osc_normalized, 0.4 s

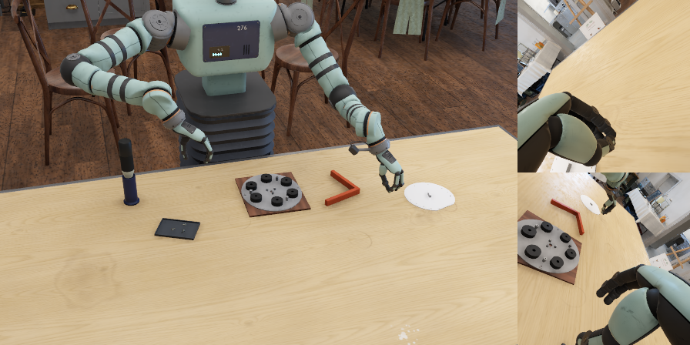R 475 -198 193, 1 0 -100, 50 87 0, 46, tips 13 10 105, 20 69 105, 6 69 105. L 601 351 77, 0 0 -100, -81 -59 0, 0, tips 13 -40 100, 18 -46 103, 3 -47 103. Base. Camera 1901 -444 1050, -81 24 -53, 28 96 2

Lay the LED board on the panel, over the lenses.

[0.000, 0.000, 0.000, 0.000, 0.000, 0.000, -0.15, 0.000, 0.000, 0.000, 0.000, 0.000, 0.000, 0.000, 0.000, 0.000, -0.072, 0.432, -0.038, -0.003, -0.002, 0.432, 1.00, -0.004, -0.006, 0.002, -0.002, 0.006, -0.003, 0.000, 0.008, -0.002, 0.000, 0.000, 0.000]
